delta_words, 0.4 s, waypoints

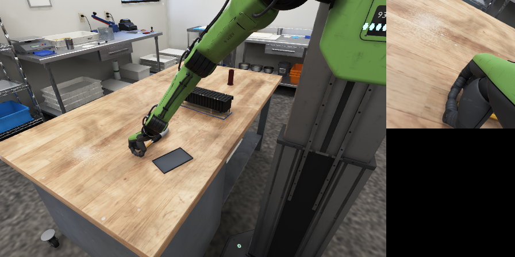R -248 606 726, -10 99 -12, -78 0 62, 0, tips 17 39 106, 19 52 108, 7 44 65, -10 42 57. Base. Camera 606, 0 54 84, 100 0 0

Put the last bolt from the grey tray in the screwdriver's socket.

R right 2 away 3 cw 1 open 1t500504498i501497498m500500501r500500500 B500500500
